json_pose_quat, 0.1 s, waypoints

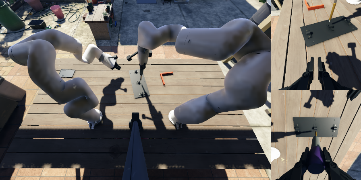R 389 -46 250, 0 1 -100, 98 21 0, 34. L 502 165 91, -13 -73 -67, -99 17 0, 10. Camera -97 0 788, 46 0 -89, 0 -100 0
{"right": {"position": [0.389, -0.046, 0.250], "rotation": [0.004, -0.628, -0.778, -0.006], "gripper": 0.034}, "left": {"position": [0.502, 0.165, 0.091], "rotation": [0.310, 0.589, -0.699, 0.261], "gripper": 0.010}}

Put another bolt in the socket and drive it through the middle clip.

{"right": {"position": [0.390, -0.047, 0.240], "rotation": [0.007, -0.629, -0.777, -0.012], "gripper": 0.000}, "left": {"position": [0.502, 0.165, 0.092]}}
